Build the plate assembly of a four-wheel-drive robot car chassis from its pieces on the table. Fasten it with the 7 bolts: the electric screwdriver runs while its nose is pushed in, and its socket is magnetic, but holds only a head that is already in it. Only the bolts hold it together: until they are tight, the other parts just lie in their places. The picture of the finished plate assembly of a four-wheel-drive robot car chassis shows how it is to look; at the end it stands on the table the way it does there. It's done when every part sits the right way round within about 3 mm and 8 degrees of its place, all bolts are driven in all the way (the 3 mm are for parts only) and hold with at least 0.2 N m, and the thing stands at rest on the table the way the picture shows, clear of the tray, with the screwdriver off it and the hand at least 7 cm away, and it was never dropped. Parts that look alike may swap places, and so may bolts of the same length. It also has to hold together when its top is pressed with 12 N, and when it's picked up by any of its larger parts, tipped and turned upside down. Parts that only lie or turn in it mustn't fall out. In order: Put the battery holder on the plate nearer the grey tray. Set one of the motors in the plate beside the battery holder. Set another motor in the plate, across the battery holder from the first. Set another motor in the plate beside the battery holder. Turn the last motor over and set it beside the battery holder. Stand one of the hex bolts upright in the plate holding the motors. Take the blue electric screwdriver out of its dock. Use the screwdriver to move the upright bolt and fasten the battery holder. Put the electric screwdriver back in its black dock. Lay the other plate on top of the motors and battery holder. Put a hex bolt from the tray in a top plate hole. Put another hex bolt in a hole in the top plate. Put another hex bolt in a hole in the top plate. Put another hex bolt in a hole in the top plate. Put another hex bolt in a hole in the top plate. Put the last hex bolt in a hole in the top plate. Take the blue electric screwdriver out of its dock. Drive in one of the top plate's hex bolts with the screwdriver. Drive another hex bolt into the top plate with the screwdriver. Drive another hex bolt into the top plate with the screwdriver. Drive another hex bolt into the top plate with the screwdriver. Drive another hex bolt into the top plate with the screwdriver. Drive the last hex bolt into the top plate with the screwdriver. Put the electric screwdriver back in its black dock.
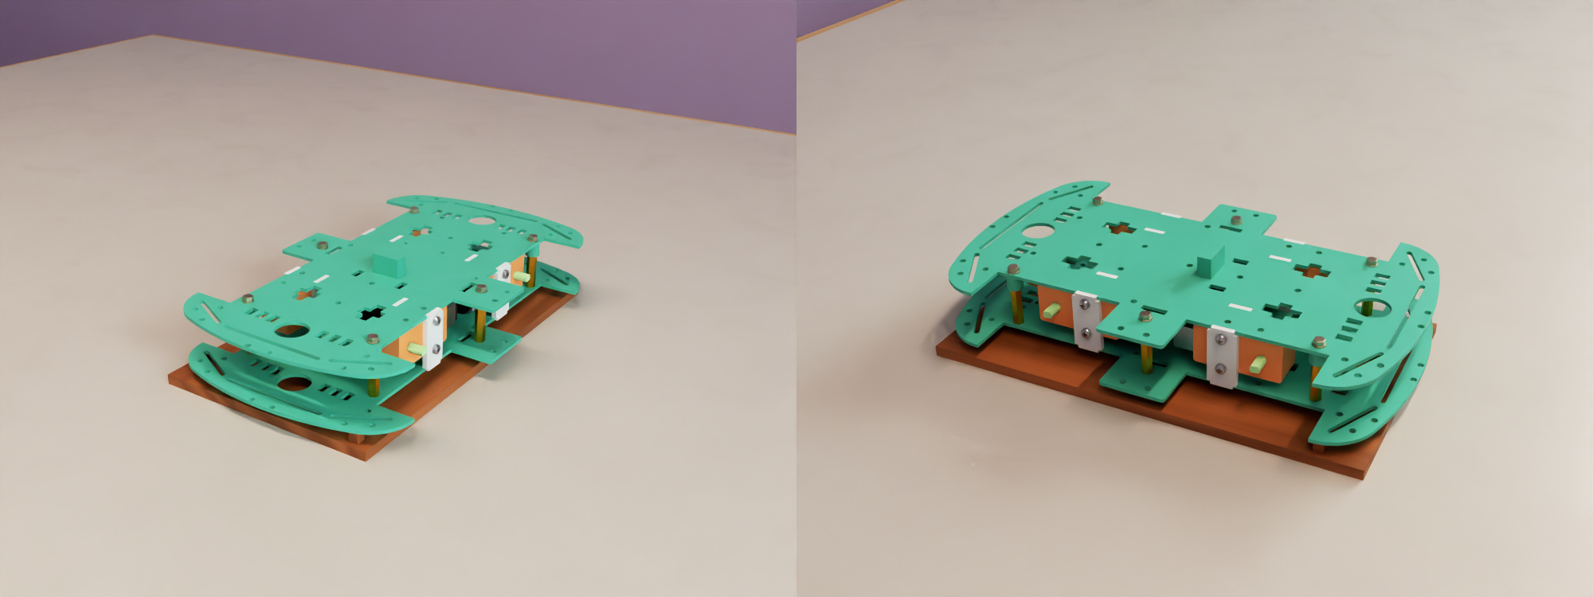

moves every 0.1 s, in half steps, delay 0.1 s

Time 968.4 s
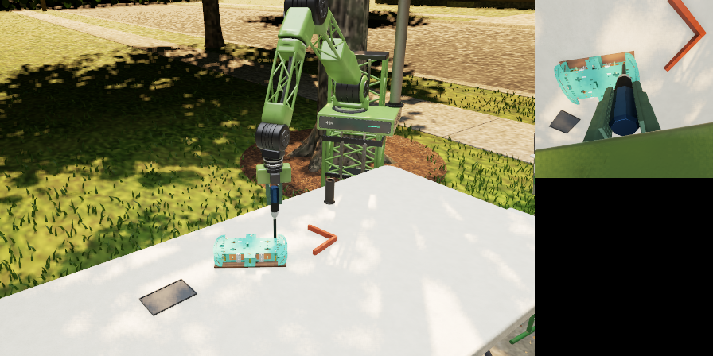C524 R505679585500600499599500511028e535522645

hold
hold
hold
hold
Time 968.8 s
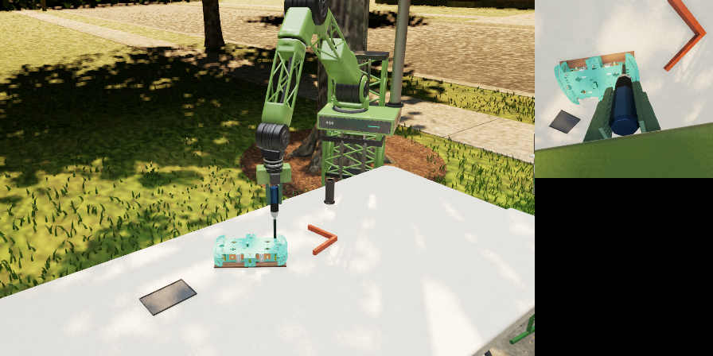C524 R505679585500600499599500511028e535522645

hold
hold
hold
hold
